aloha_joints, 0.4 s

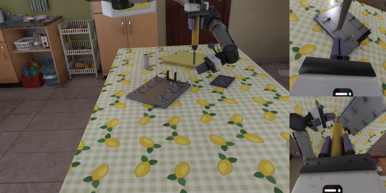R joints 87 1 -84 71 85 -95 -98, 555 88 341, 0 0 -100, -21 -98 0, 31. L joints 55 25 -74 51 135 -78 -106, 562 116 121, -32 -86 -39, -94 35 1, 2. Torso joints 407. Base. Camera 1434 -613 571, -80 38 -47, 46 89 -6
[0.958, 0.444, -1.290, 0.889, 2.350, -1.362, -1.849, 0.02, 1.521, 0.009, -1.466, 1.237, 1.489, -1.656, -1.702, 0.33, 0.407, 0.000, 0.000, 0.000]

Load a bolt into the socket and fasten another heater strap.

[0.958, 0.443, -1.290, 0.889, 2.349, -1.362, -1.849, 0.00, 1.512, -0.027, -1.469, 1.196, 1.475, -1.645, -1.707, 0.00, 0.407, 0.000, 0.000, 0.000]
